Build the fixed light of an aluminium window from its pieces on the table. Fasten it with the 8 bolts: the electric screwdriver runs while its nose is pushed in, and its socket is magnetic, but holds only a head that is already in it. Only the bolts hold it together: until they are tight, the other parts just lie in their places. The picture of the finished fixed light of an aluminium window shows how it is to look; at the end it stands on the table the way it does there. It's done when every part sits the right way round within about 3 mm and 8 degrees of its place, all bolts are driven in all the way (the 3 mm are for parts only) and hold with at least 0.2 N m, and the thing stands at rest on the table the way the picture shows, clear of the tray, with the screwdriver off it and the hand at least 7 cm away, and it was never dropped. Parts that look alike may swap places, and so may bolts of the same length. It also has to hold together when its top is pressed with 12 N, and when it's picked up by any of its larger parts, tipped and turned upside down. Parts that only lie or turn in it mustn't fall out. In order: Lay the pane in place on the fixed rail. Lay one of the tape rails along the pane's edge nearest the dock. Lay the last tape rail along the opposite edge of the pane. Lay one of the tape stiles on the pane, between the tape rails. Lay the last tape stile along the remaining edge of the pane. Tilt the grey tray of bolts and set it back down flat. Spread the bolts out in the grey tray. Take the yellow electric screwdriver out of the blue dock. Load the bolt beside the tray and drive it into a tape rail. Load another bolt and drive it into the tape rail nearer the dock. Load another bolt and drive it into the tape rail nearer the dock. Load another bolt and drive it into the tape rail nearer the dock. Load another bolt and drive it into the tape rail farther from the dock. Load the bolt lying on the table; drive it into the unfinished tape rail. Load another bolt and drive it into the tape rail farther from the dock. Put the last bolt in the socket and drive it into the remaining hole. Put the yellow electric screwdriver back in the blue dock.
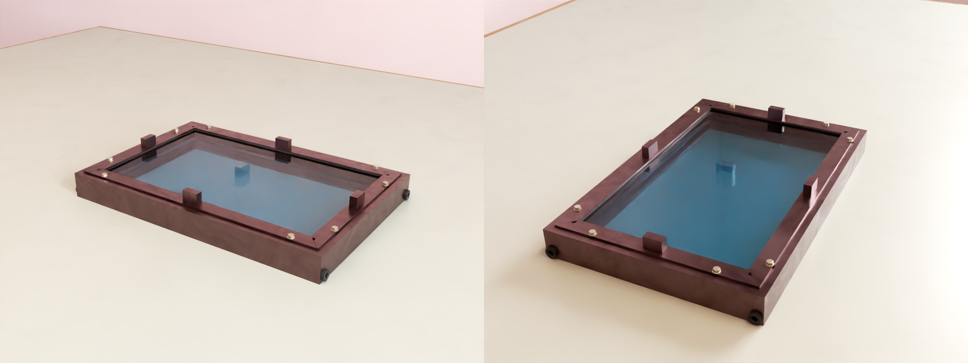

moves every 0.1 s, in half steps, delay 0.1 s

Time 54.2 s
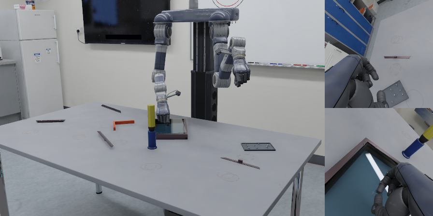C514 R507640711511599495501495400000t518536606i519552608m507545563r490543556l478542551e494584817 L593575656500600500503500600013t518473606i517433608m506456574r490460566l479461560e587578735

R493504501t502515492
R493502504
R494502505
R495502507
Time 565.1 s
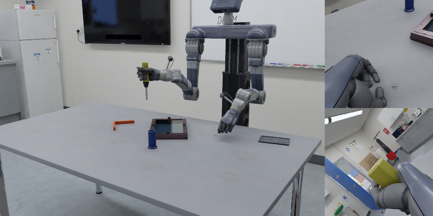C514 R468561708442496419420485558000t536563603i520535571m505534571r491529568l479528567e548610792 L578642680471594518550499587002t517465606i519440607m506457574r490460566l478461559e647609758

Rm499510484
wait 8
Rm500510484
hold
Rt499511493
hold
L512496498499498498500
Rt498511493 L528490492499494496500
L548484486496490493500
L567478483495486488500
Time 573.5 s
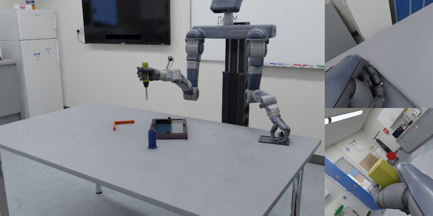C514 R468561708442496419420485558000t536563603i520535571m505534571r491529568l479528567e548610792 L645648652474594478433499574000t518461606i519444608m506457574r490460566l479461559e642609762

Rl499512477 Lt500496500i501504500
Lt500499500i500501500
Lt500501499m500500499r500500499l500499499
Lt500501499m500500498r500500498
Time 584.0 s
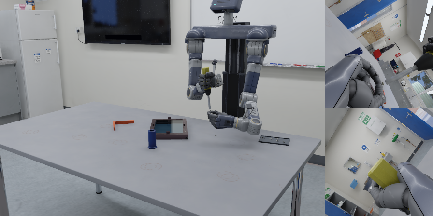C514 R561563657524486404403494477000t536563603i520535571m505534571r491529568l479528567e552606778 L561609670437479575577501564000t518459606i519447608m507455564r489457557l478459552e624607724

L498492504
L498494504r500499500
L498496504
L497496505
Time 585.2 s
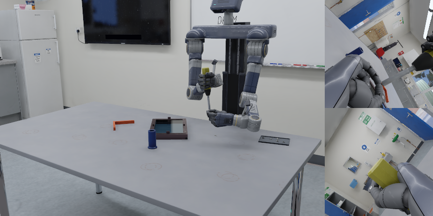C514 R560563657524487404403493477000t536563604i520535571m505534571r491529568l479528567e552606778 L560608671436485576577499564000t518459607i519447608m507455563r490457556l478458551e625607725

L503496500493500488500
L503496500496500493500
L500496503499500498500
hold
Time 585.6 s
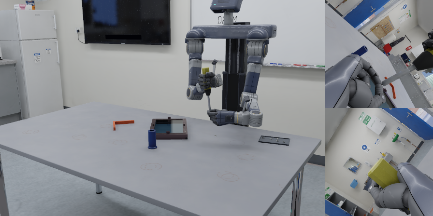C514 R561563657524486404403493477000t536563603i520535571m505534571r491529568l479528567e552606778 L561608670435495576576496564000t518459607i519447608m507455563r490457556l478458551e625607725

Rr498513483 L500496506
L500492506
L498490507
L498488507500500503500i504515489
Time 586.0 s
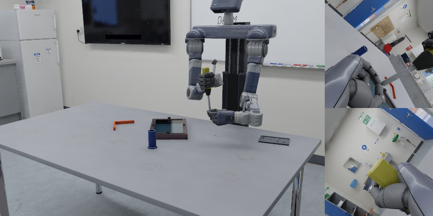C514 R561563657524487404403494477000t536563603i520535571m505534571r491529568l479528567e552606778 L560608671435494576576496565000t517459607i519447608m507455563r490457556l478458551e625608725

L497488505
L498488504503500503500
hold
L498494504498500501500
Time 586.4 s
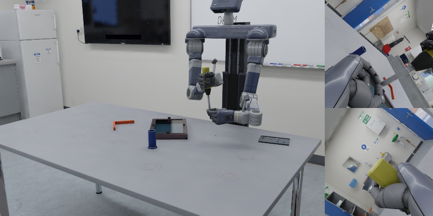C514 R561562657524488404403493477000t536563603i520535571m505534571r491529568l479528567e552606778 L560606671435492576576497564000t517459607i519447608m507455563r490457556l478458551e625608726

hold
L498496501t503484488
L500500500
L500504500500500500500
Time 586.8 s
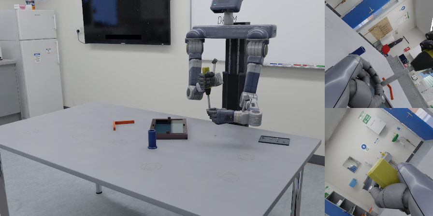C514 R561562657524488404403493476000t536563603i520535571m505534571r491529568l479528567e552606778 L560606671436492576577497564000t517459607i519447608m507455563r490457556l478458551e625608725

L500506500501500502500
L500506500
hold
L500500503500500500500
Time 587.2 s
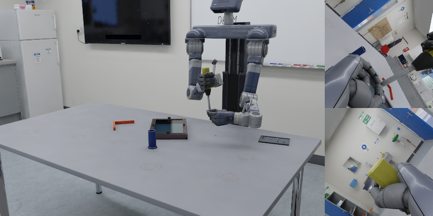C514 R561563657524487404403493477000t536563603i520535571m505534571r491529568l479528567e552606778 L560608671436491576577498564000t517459607i519447608m507455563r490457556l478458551e625607725

hold
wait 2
Lt503484489
Lt502488492i502511492
Lt502491494i502509494
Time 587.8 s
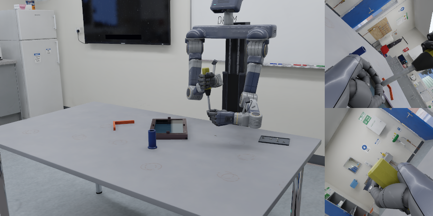C514 R561563657524486404403493477000t536563603i520535571m505534571r491529568l479528567e552606778 L560608671436491576577498564000t517459607i519447608m507455563r490457556l478458551e625607725

Rr499513483 L501500504t501493496i501507496
Lt501495497i500505497
L501506502t501496497i501504498
L501510502
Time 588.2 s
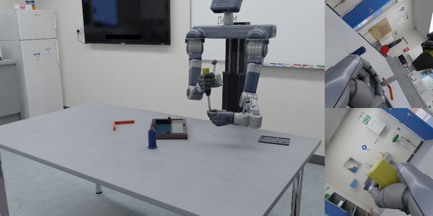C514 R561563657524486404403494477000t536563603i520535571m505534571r491529568l479528567e552606778 L560608671436491576577498564000t518459607i519447608m507455563r490457556l478458551e625607725

L501512502500494500500t500497497i501503498m500500501r500501501l501501501
L501512502498488501500t500497498m500500502r500501502
L503510503497478503500m500500503l501501502
L503508503498470504500m500500503r500501502l501501502
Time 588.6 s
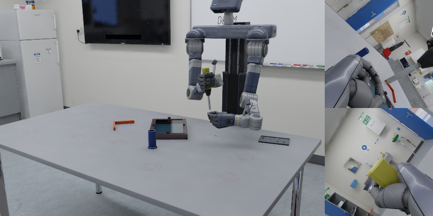C514 R561563657524486404403494477000t536563603i520535571m505534571r491529568l479528567e552606778 L560611670431491572572499569000t518459606i520449607m507455564r490458557l478459552e626608726

L504506505498466507500i500501500r500501502
L504502505498464507500m500501502l500501502
L502500506498468507500r500500502
L501500504500474506500t500498499m500500502l500500501
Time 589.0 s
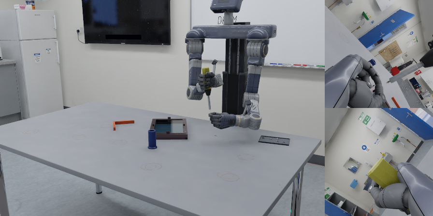C514 R561563657524486404403494477000t536563603i520535571m505534571r491529568l479528567e552606778 L560612670416488553553502585000t518459606i520449607m507456567r490459559l478460554e632611739

L501500502500484503500m500500501r500500501
Lm500500501
L500498503l501500501
hold
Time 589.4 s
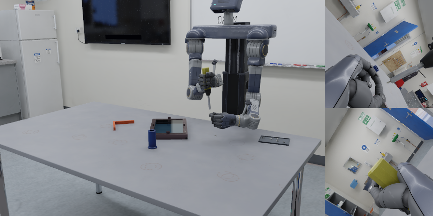C514 R561563657524486404403494477000t536563603i520535571m505534571r491529568l479528567e552606778 L561612669411487544544504590000t518459606i520449607m507456568r490459561l478460555e637611744

Rt497511493
hold
hold
hold
Lm500500501
hold
Rt498511493
hold
hold
hold
hold
hold
hold
hold
Rr498513483
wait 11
R498496504t499511493 L501500502
R490494506501504502500 L507510496499500498500
R473496512500508503500 L508520491494504492500
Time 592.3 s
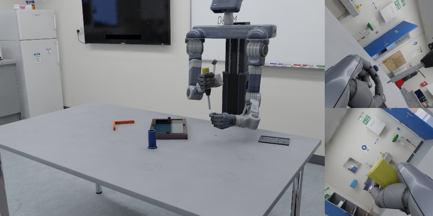C514 R560563657523486404403493478000t536563603i520535571m505534571r491529568l479528567e552606778 L561614669411487545545504589000t518459606i520449607m507456569r490459561l479460556e636611744

R450514518495514504500 L488520479486514478500
R430536525493520504500 L463518471479524463500
R417548528493524504500 L449518467477528454500
R414550531492526506500 L445518465474530451500
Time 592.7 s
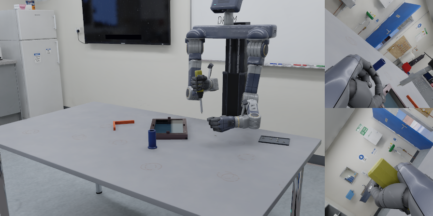C514 R548568661512483402401491490000t537563603i520535571m505534571r491529568l479528567e551607782 L557619664417510556556504583000t518459606i520449607m507456569r490459561l479460556e630610735

R416550534492526506500t498511493 L445518465473532449500
R422552535491524505500 L445520468473530449500
R426552531493522504500r499513483 L447518469473528452500
R437550527494520505500t497511494 L453514472475524458500
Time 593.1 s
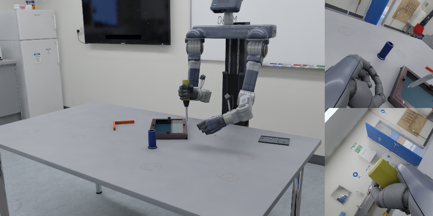C514 R529580668495476403401486509000t537563603i520535571m505534571r491529568l479528567e550609788 L545625657443548567574494567000t518459606i520449607m507456569r490459561l479460556e619603716

R461542522493514504500 L466510481481518469500
R483536517493506501500 L478506492488512479500
R498528513493502501500 L489502499
R501520510496502501500
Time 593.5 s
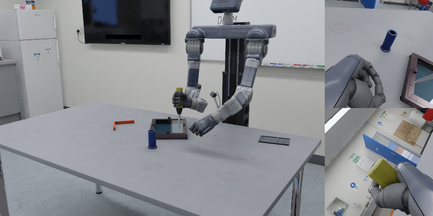C514 R521589672487470405403485518000t536563604i520535571m505534571r491529568l479528567e549609790 L539628653463565566579485559000t518459606i520449607m507456569r490459561l479460556e613594704

R500508506
hold
hold
Rt498511492
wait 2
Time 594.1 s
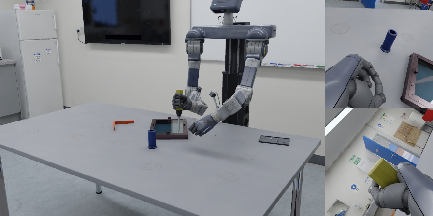C514 R521591673487468406403485519000t536564603i520535571m505534571r491529568l479528567e549609790 L539628653463566566579485559000t518459606i520449607m507456569r490459561l479460556e613594704

hold
L501498502
hold
hold
Rt498510494
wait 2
R502500506
R503502510500500500500
R505502512
R502500509
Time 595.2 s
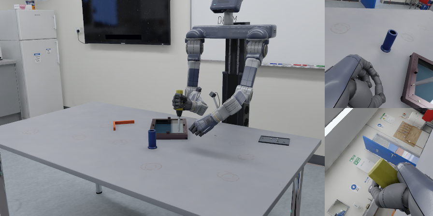C514 R521591673487468406403485519000t536563603i520535571m505534571r491529568l479528567e549609791 L539628653463566566579485559000t518459606i520449607m507456569r490459561l479460556e613594704

hold
R500498503
hold
Ri502509482
R501498502
R501500502
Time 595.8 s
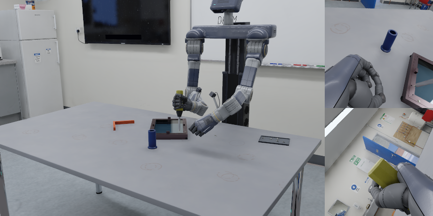C514 R521592674487468406403485519000t536563603i520535571m505534571r491529568l479528567e550610792 L539628653463566566579485559000t518459606i520449607m507456569r490459561l479460556e613594704

Rl499513478
hold
R501498502i501509482
hold
R500500503
Rr498513483
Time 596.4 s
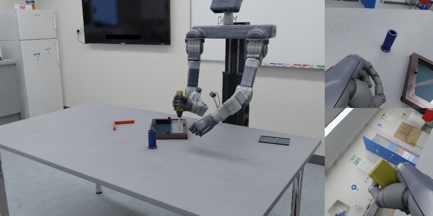C514 R521593674487468406403485519000t536563603i520535571m505534571r491529568l480528567e550610791 L539628653463566566579485559000t518459606i520449607m507456569r490459561l479460556e613594704

hold
R501498502
hold
R501498502
Rl498512478
R501500502
hold
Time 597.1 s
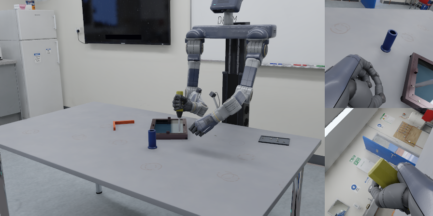C514 R521593674487468406403485519000t536563603i520535571m505534571r491529568l480528567e550610791 L539628653463566566579485559000t518459606i520449607m507456569r490459561l479460556e613594704

R500502503
hold
hold
R501498502
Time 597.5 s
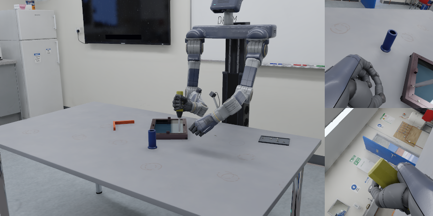C514 R521593674487468406403485519000t536563603i520535571m505534571r491529568l479528567e550610791 L539628653463566566579485559000t518459606i520449607m507456569r490459561l479460556e613594704

hold
hold
R500498503
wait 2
Rl499512478
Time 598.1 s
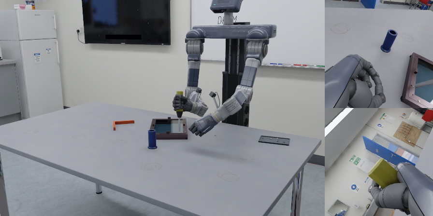C514 R521593674487468406403485519000t536563603i520535571m505534571r491529568l479528567e550610791 L539628653463566566579485559000t518459606i520449607m507456569r490459561l479460556e613594704

R501496502
R500490503500500500500
R500484503499500498500
hold
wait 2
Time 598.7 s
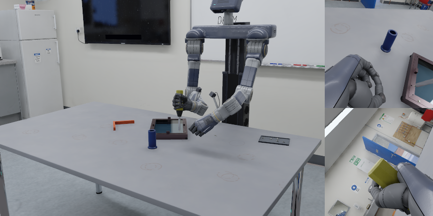C514 R521592674487467407403486519000t536563603i520535571m505534571r491529568l479528567e550610791 L539628653463566566579485559000t518459606i520449607m507456569r490459561l479460556e613594704

hold
hold
hold
hold
Rr499514483
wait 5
R500498497
R499500490501498502500
R499500490i501509482
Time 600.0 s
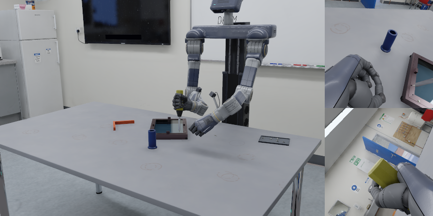C514 R521591673487467407403486518000t536563603i520535571m505534571r491529568l479528567e549609790 L539628653463566566579485559000t518459606i520449607m507456569r490459561l479460556e613594704

R499502496
hold
hold
hold
hold
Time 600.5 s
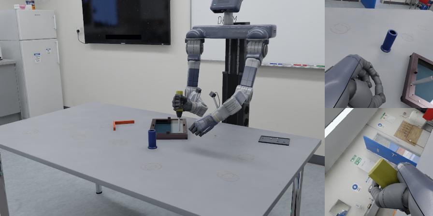C514 R521592672488467406403485518000t536563603i520535571m505534571r491529568l479528567e549609789 L539628653463566566579485559000t518459606i520449607m507456569r490459561l479460556e613594704

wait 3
R501498504
R503500503503502500500
R501502502r498513483
hold
R500500503
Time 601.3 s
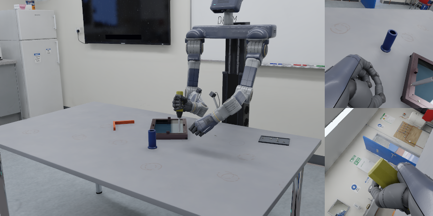C514 R521593672487468406403485519000t536563603i520535571m505534571r491529568l479528567e549609789 L539628653463566566579485559000t518459606i520449607m507456569r490459561l479460556e613594704

R500500503l498512478
R498500504
R497500503
Rt497511494
